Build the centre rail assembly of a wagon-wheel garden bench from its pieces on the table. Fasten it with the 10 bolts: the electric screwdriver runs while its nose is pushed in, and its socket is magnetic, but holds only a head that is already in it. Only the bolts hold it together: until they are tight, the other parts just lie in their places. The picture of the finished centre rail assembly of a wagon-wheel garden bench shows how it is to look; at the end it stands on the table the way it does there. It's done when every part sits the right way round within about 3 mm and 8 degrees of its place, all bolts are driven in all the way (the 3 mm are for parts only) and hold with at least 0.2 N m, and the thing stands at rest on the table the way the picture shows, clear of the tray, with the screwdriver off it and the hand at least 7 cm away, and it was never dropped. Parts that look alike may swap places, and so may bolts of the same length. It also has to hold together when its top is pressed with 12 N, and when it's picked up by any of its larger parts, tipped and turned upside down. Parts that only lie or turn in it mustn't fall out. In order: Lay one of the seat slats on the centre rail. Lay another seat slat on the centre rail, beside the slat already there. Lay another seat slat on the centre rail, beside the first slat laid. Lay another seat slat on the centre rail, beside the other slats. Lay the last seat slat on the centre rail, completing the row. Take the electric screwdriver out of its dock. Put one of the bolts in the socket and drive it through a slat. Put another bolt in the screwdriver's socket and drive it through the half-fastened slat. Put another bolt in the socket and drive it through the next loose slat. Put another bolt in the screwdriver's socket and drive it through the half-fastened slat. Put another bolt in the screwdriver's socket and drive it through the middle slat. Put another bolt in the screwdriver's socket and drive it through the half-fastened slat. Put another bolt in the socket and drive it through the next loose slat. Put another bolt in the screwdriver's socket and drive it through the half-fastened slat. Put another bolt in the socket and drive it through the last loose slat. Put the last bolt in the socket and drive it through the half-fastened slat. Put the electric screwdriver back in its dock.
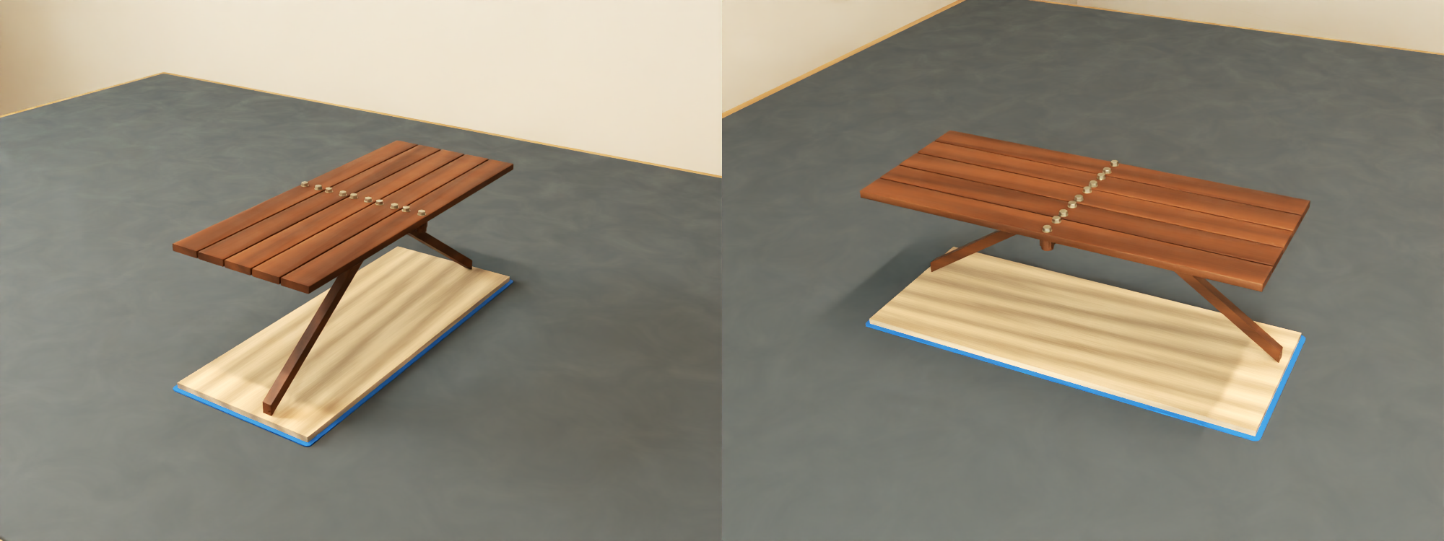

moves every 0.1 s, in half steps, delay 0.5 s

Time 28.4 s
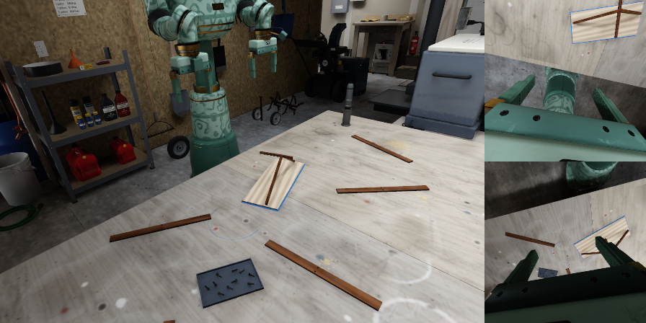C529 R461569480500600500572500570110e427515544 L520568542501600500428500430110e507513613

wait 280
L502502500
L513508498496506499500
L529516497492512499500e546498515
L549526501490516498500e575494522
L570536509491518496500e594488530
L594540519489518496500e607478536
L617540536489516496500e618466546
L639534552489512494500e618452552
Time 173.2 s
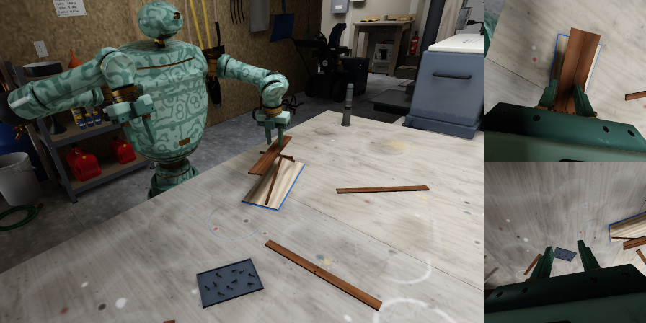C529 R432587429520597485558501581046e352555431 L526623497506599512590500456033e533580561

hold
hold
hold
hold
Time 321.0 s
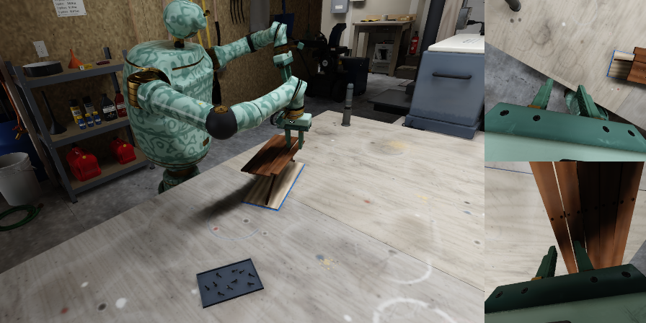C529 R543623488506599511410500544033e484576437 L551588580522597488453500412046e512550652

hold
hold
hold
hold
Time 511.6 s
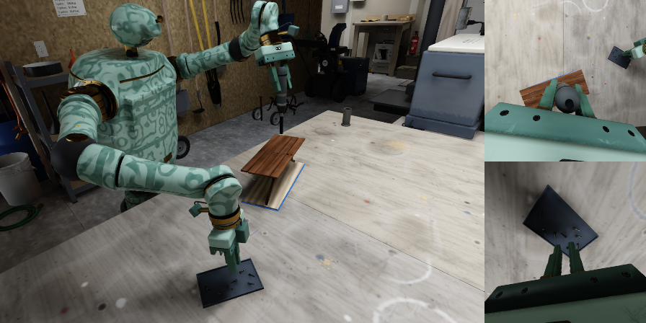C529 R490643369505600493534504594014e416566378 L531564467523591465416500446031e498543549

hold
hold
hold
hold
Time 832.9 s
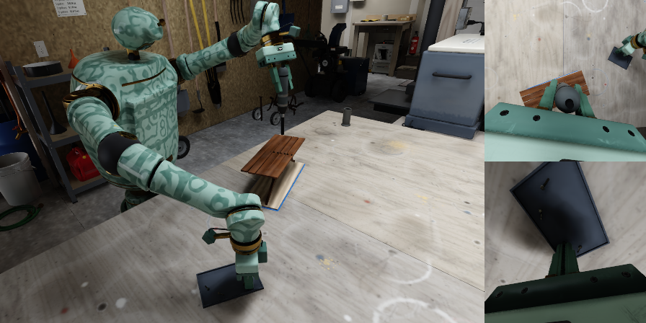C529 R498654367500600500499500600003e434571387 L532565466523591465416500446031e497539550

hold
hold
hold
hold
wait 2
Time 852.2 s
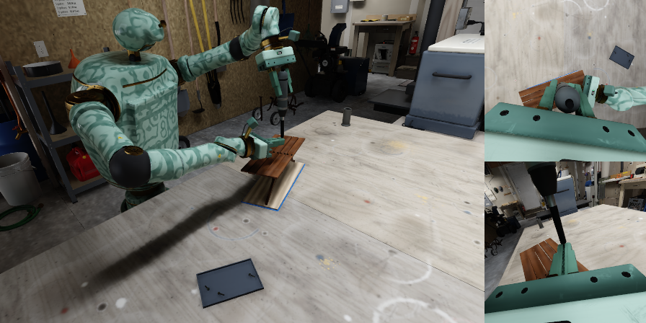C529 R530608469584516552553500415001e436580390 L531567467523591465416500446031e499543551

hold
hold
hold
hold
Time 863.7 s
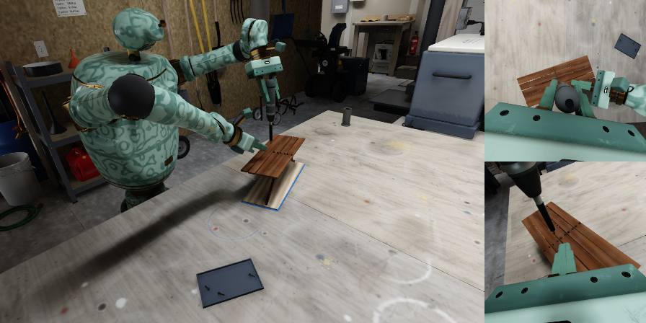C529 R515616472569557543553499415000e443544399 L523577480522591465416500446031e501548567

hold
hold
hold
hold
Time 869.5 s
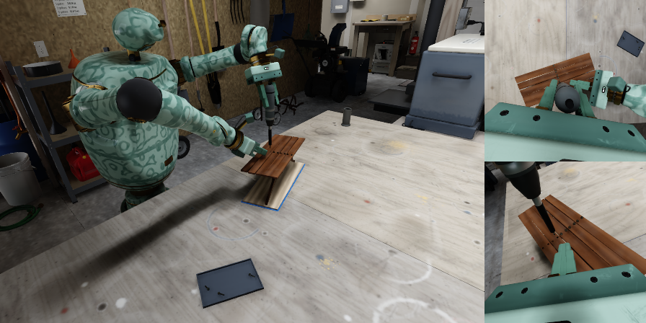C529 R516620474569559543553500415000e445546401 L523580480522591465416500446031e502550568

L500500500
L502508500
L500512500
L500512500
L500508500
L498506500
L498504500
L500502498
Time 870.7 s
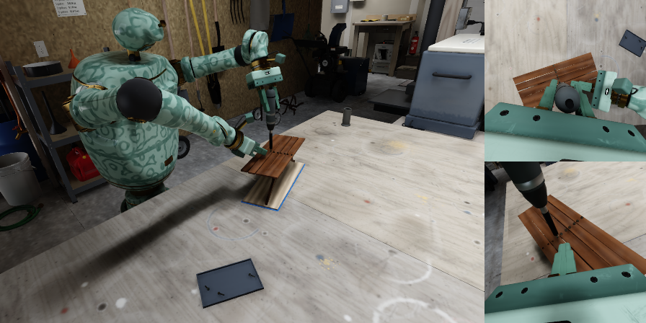C529 R516620474569559543553500415000e445546401 L523584480522591465416500446031e502552568

L498500498
L502500500
L501500504
L495500503
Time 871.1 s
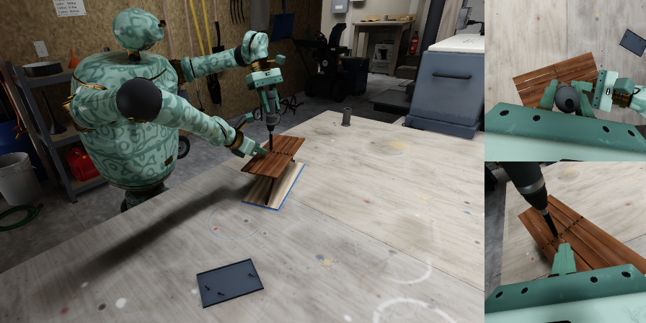C529 R516620474569559543553500415000e445546401 L523585480522591465416500446031e502552569

L496500499
L501500496
hold
L500498500
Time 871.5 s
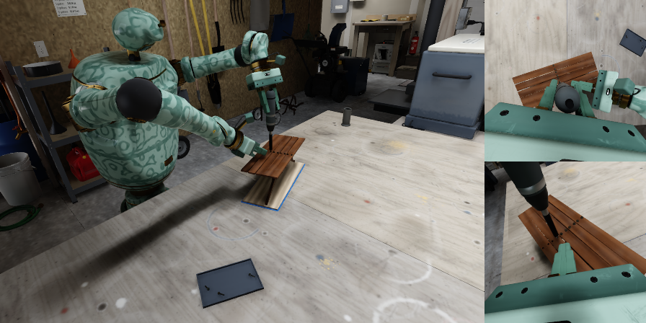C529 R515620474569559543553500415000e445546401 L523585480522591465416500446031e502552568

L498498502
hold
hold
hold
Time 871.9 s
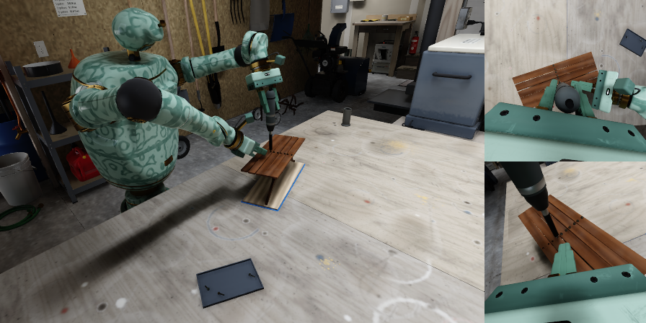C529 R515620474569559543553500415000e445546401 L523585480522591466416500446031e502552568

Le497488504
hold
hold
hold
hold
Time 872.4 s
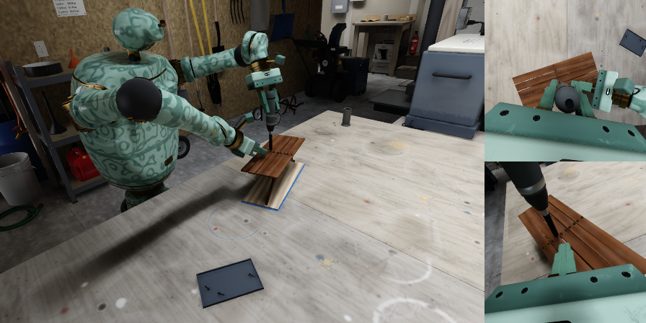C529 R516620474569559543553500415000e445546401 L523585480522591465416500446031e502552568

hold
hold
hold
hold
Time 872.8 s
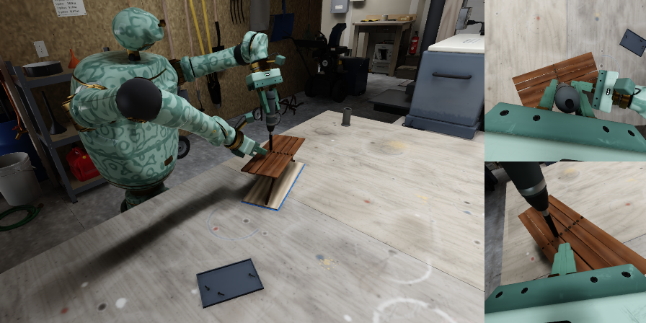C529 R516620474569559543553500415000e445546401 L523585480522591465416500446031e502551569

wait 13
L500498502
hold
L500500502
hold
L498500502
L498500502
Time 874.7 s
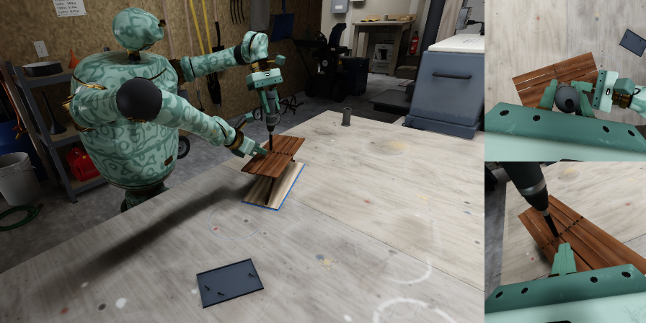C529 R516620474569559543553500415000e445546401 L523585480522591465416500446031e502551569

L500500500
L500500498
L500500500
L499500504
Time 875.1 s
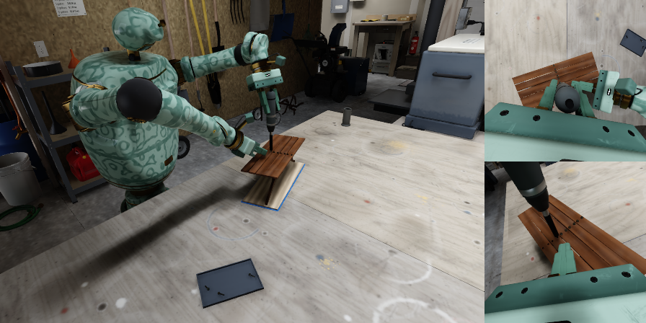C529 R516620474569559543553500415000e445546401 L523586480522591465416500446031e502551569

L497500506
L495500503
L494500499
L494500497
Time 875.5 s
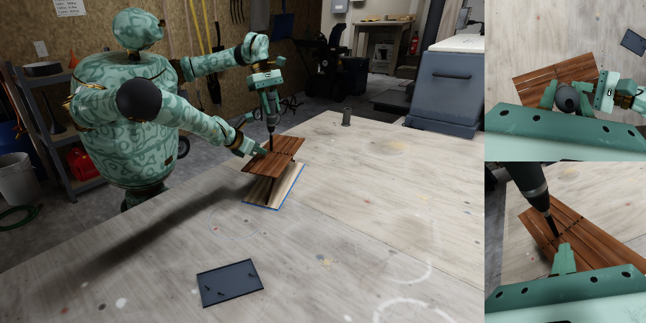C529 R516620474569559543553500415000e445546401 L524586480522591465416500446031e502552569

L497498495
L501498496
L504498499
L504498503
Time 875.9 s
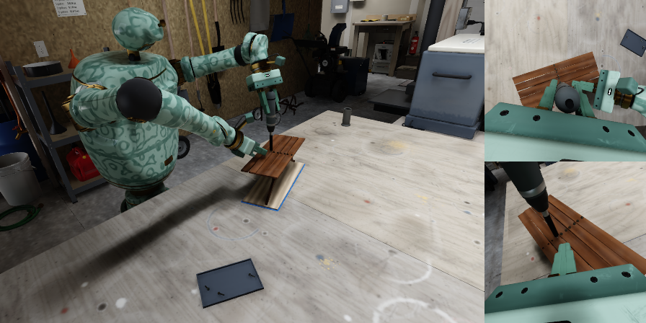C529 R516620474569559543553500415000e445546401 L523586481522591465416500446031e502552570

hold
L498498502
L496498501
hold
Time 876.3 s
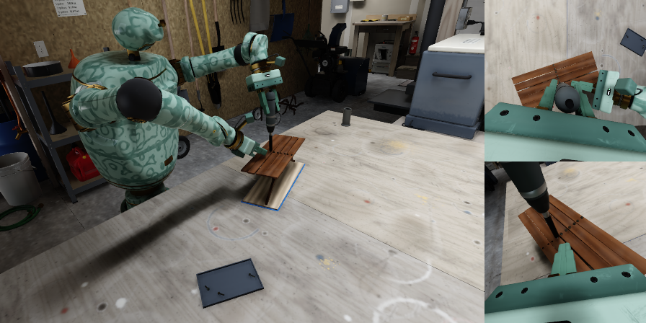C529 R516620474569559543553500415000e445546401 L523586480522591466416500447031e502551569

hold
hold
Le498488502
hold
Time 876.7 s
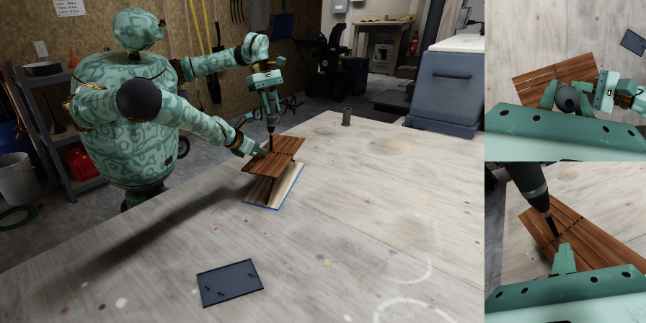C529 R516620474569559543553500415000e445546401 L523586480522591465416500446031e502552569

hold
hold
hold
hold
hold
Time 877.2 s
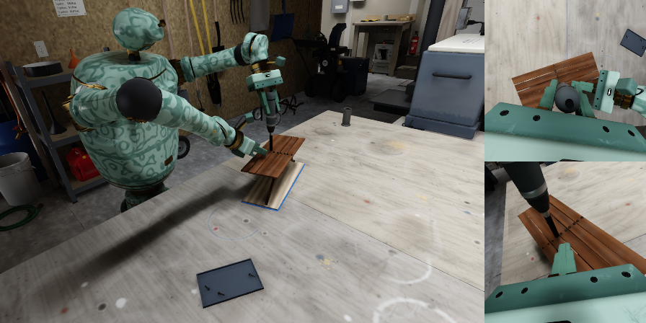C529 R516620474569559543553500415000e445546401 L523586480522591465416500446031e502551569

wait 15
L498500502
L498504502
L498506502
L500506500
L500506500
hold
L498508502
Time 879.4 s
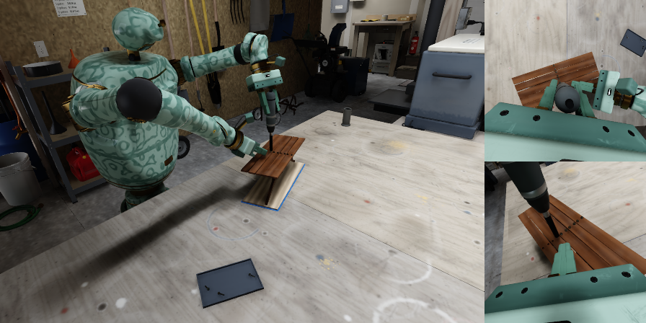C529 R516620474569559543553500415000e445546401 L523586480522591465416500446031e502550569

hold
hold
L500506500
hold
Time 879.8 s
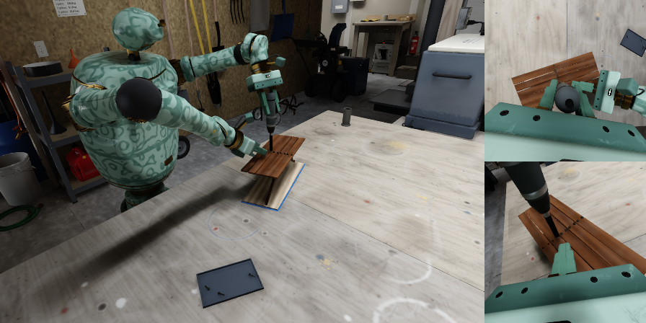C529 R515620474569559543553500415000e445546401 L523587480522591465416500446031e502551569

L498508500
hold
hold
hold
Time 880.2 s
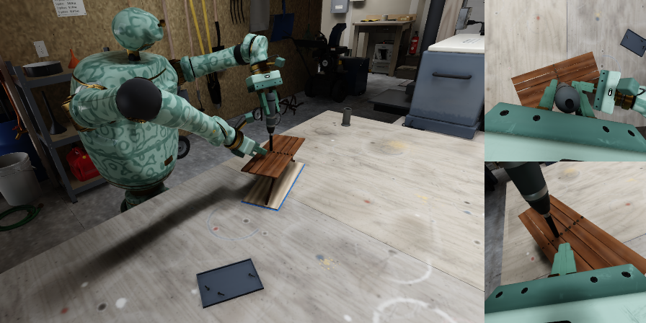C529 R515620474569559543553500415000e445546401 L523587480522591465416500446031e502551570

L500508500
hold
hold
hold
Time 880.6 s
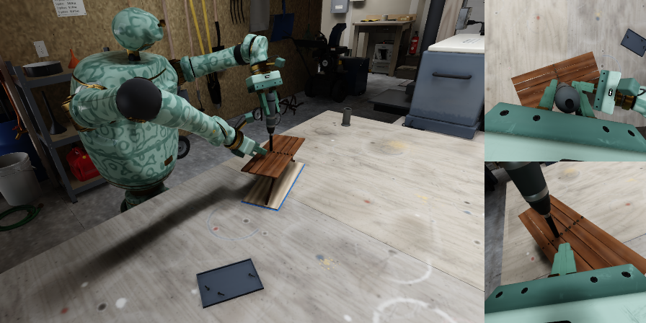C529 R515620474569559543553500415000e445546401 L523587480522591465416500446031e502551570

hold
hold
L498508502
hold
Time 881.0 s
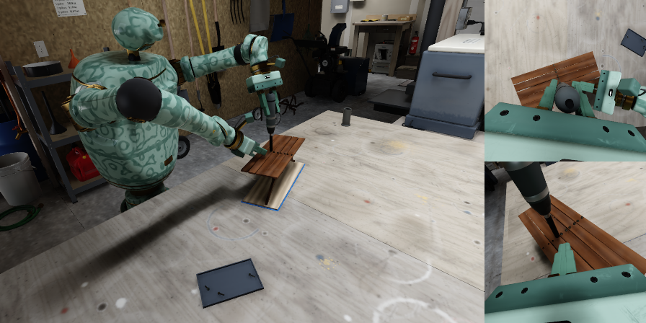C529 R515620474569559543553500415000e445546401 L523587480522591465416500446031e502551570

L500508500
L500508500
hold
hold
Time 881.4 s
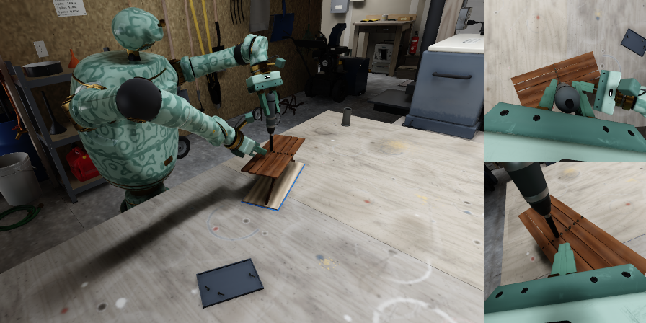C529 R515620474569559543553500415000e445546401 L523587480522591465416500446031e502551570

hold
L500508500
hold
hold
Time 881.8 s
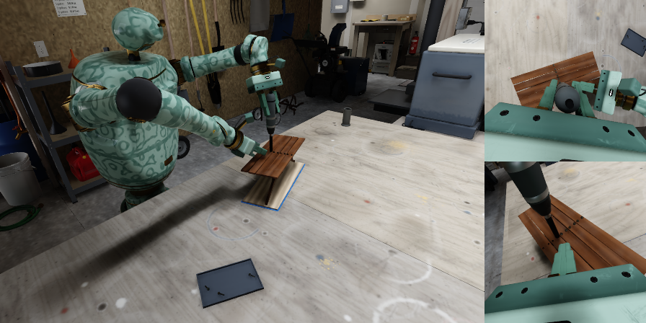C529 R515620474569559543553500415000e445546401 L523588480522591465416500446031e502551570

L498508500
hold
hold
L500508502
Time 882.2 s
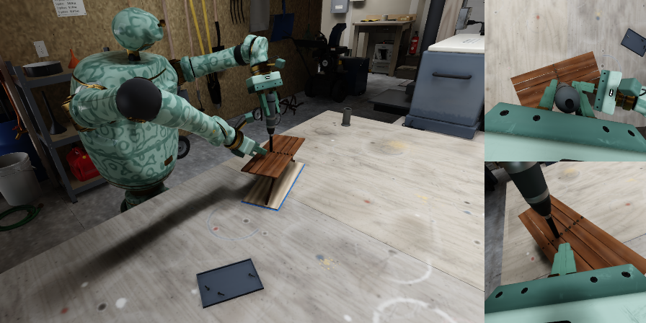C529 R515620474569559543553500415000e445546401 L523588480522591465416500446031e502551570

hold
L500508500
hold
hold
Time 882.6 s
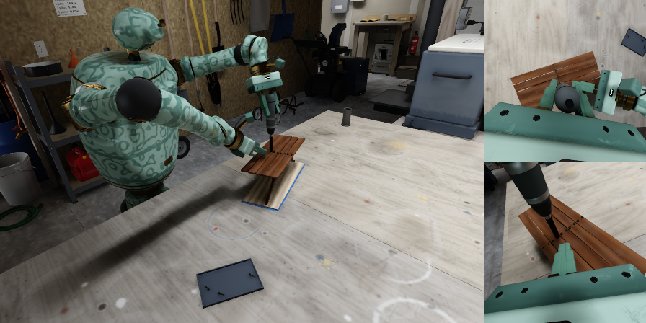C529 R515620474569559543553499415000e445546401 L523588480522591465416500446031e502551570

hold
L498508502
hold
L498508500
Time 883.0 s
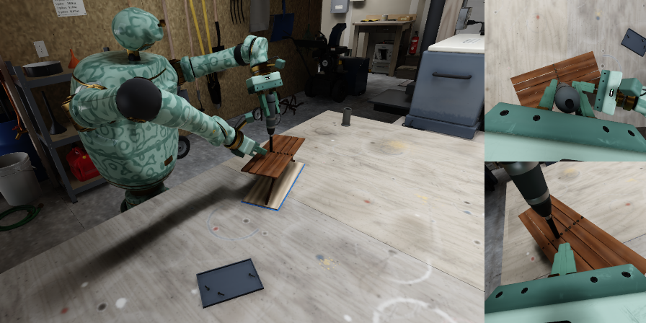C529 R515620474569559543553499415000e445546401 L523588480522591465416500446031e502552570

L500508500
hold
hold
hold
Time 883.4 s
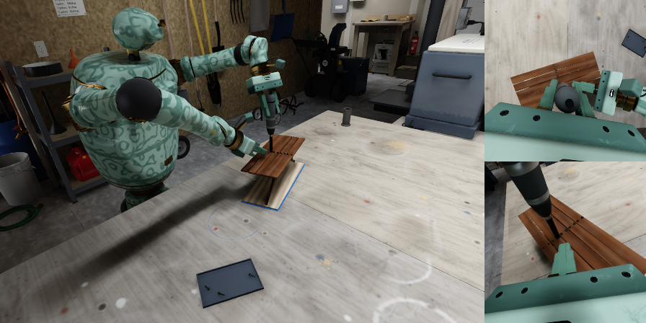C529 R515620474569559543553500415000e445546401 L523588480523591465416500445031e502552570

hold
L500510500
hold
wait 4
Le498498502
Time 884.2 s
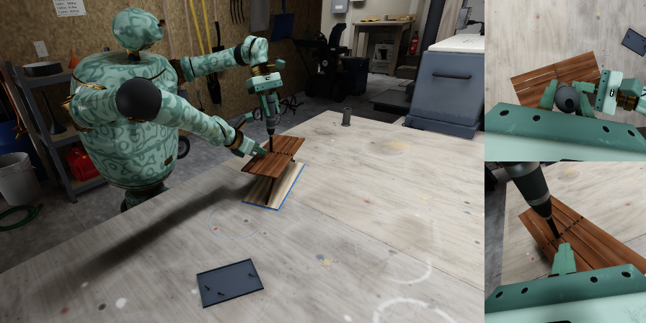C529 R515620474569559543553499415000e445546401 L523588480522591465416500446031e502552570

hold
hold
hold
L500508500
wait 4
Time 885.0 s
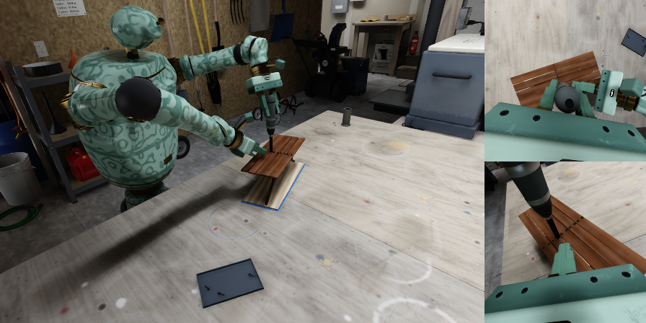C529 R515620474569559543553499415000e445546401 L523588480523591465416500446031e501551570

hold
hold
hold
hold
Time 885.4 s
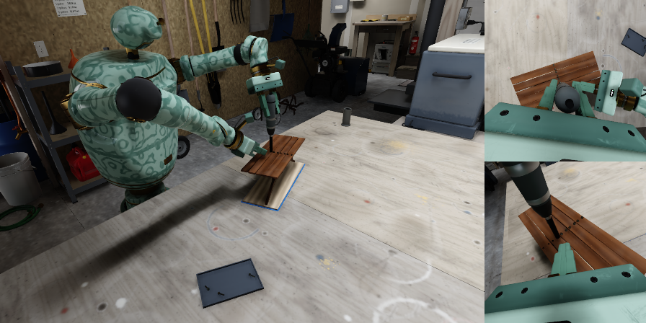C529 R515620474569559543553499415000e445546401 L523588480522591465416500446031e502551570

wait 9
R500500500
R500504500
R500508500
R500508500
R500508498
R500508498
R502510500
R502508500
R498500500 L500498500500500500500
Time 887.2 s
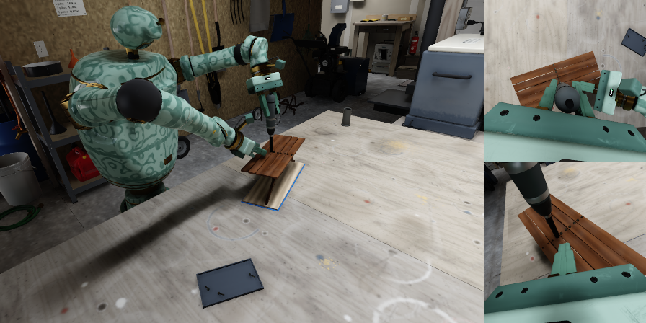C529 R515621474569559543553499415000e445547401 L523588480522591465416500446031e501551570

hold
L500502500
hold
hold
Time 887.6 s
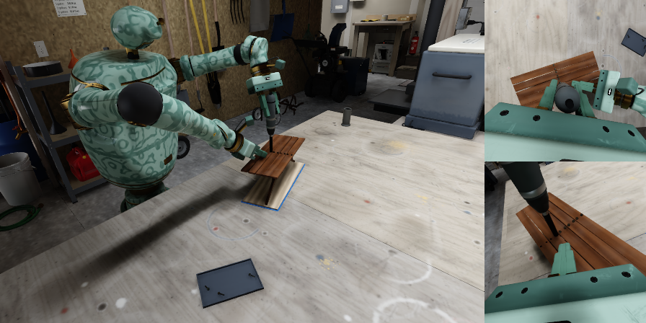C529 R516622474569559543553499415000e446549400 L523588480522591465416500446031e501551570

hold
hold
hold
hold
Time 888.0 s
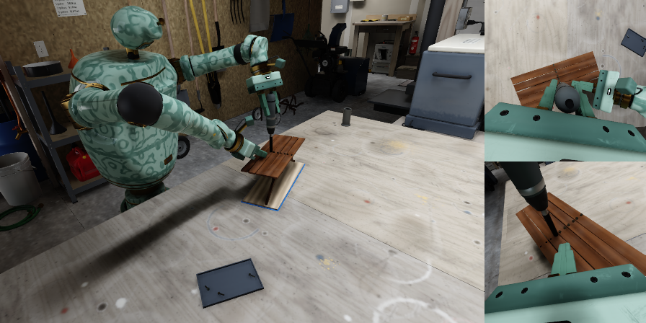C529 R516622474569559543553500415000e446548400 L523588480522591465416500446031e501550570

hold
R502500500 L500500500
R502502500 L500496500
L500490500
L502482500
L502468500
L498464500
L498470500
L498486502
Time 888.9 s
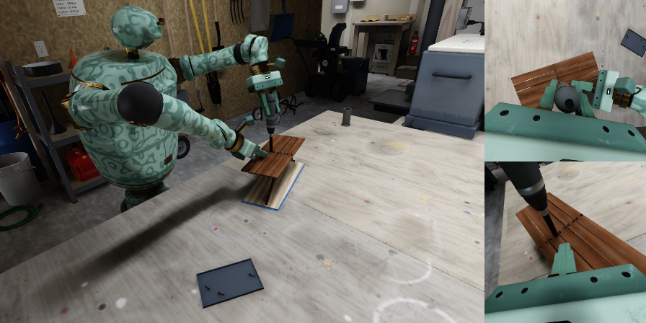C529 R516622474569559543553499415000e446548400 L523587480522591465416500446031e501550570

hold
hold
hold
hold
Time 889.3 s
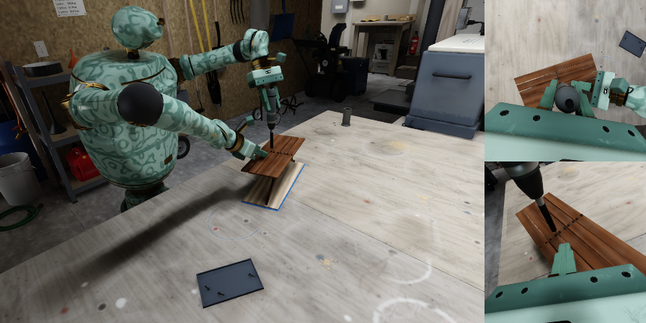C529 R516622474569559543553499415000e446548400 L524582480522591465416500446031e501547569

hold
hold
hold
hold
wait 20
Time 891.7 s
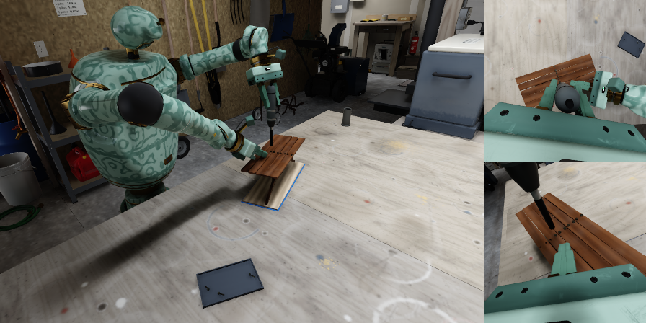C529 R516622474569559543553499415000e446548400 L524581480522591465416500446031e501547569

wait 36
R498500500500500500514 L498496500
R496488497500500500506 L498490500
R493474493500502500496 L500484498
R489458484506508503500 L503478492
R483452470513518506500 L507474485498500498500
R482462454525532509500 L511468474
R482478442534544512500 L516464466
R484490434540550513500 L519460463500500498500
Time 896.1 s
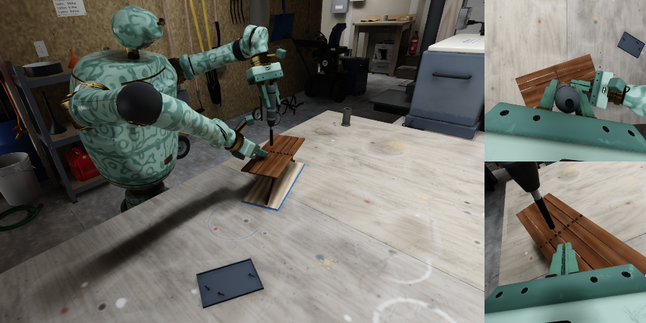C529 R516621473569559543553500415002e445548400 L524580480522591465416500446031e501546569

R484492432542550514500 L517458464
R484494432540550515500 L514462470500498500500
R486496432540552515500 L510468477
R486500434540552515500 L509478483500500500500
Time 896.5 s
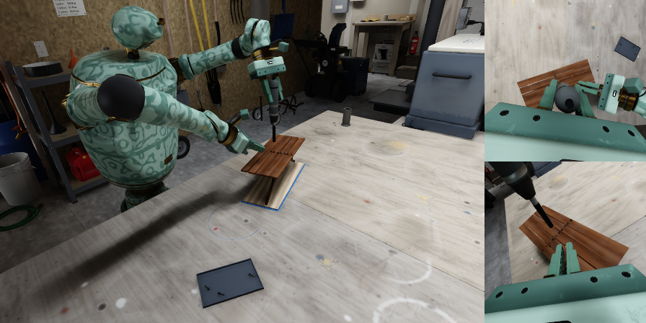C529 R512613466573557538537514408006e439543395 L526575476523591464416500446031e500544565

R484502434540552515500 L506484489
R482502434540552513500 L503490494500500502500
R481504436538552513500
R483506436538552515500
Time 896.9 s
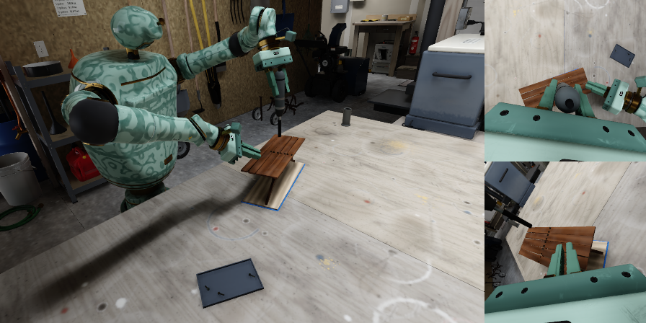C529 R509611451579555526499544410006e428551384 L530567469523591465416500446031e498540555

R486508434538552515500
R486512432538554513500e471502491
R484514434538554513500 L498498502
R481518436536554513500
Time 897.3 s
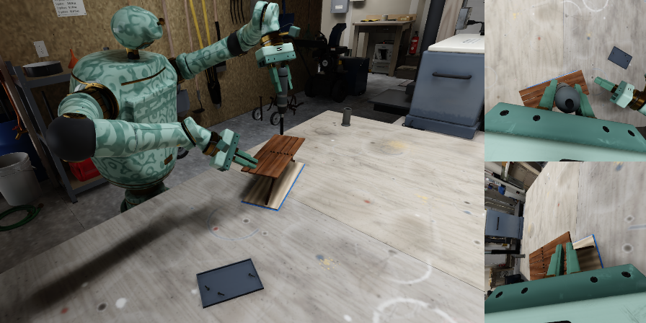C529 R505612437581558513462566435006e418556378 L531565467522591465416500446031e497538550

R481522436536554515504
R479524435536554515500
R477524435536556513500
R476524433534556512500
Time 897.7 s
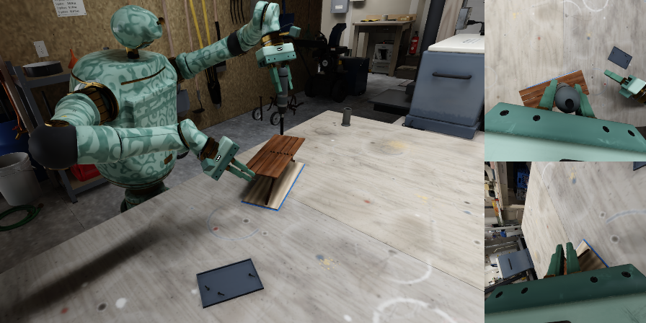C529 R502614423576564499437574476006e411558375 L531565467522591465416500446031e497538550

R478526431534556512503
R478530431534556512500
R478530433532556512500
R475532434530558514500
